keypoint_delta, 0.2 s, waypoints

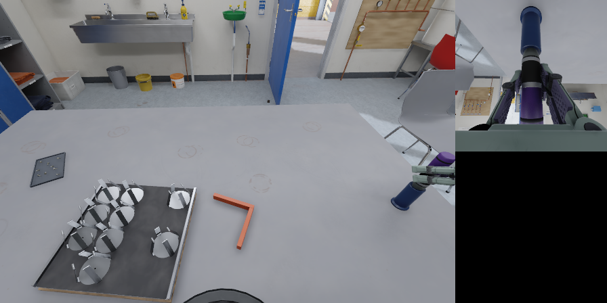R 542 405 360, -5 71 71, -100 0 -7, 32. Base. Camera 545, 0 67 74, 100 0 0

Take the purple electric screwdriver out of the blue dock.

R499499500488501499512500501 B500500500
